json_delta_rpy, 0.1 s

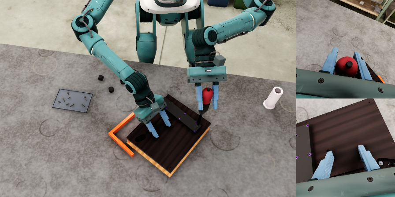R 651 -136 826, 48 39 -78, 63 -78 0, 56. L 694 -7 1040, 81 -2 -58, -2 -100 0, 34. Base. Camera 1154 -239 1830, -54 6 -84, 10 100 0

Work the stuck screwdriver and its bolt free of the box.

{"left": {"grip": 0.10}}
